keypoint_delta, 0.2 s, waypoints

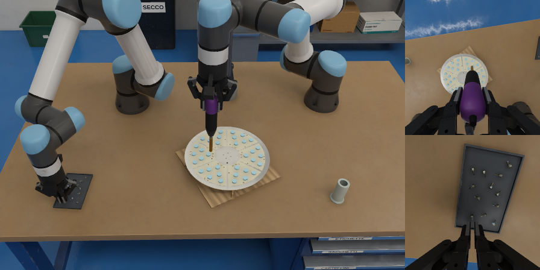R -463 990 707, 0 100 0, 99 0 11, 6. L 29 651 784, 0 100 0, -99 0 12, 35. Camera 1034, 0 70 71, 100 0 0

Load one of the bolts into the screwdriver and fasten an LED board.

R500503501496500496504500500 L500499500509499499490499502
